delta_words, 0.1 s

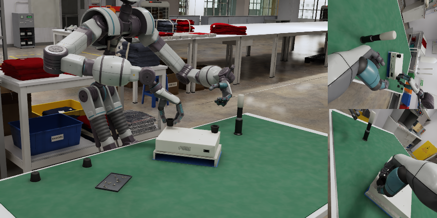R 46 573 1919, 0 100 0, 100 0 -3, 29, tips 21 32 153, 34 82 154, 8 83 154. L 304 507 2231, -73 0 -69, -49 -71 51, 56, tips 21 -20 153, 34 -96 154, 9 -96 154. Base. Camera 715, 1 26 97, 100 -3 0

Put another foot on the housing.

R down 6 close 15t500512497i499494498m501493498 L right 0 close 1t500500500i500500500m500500500 B500500500
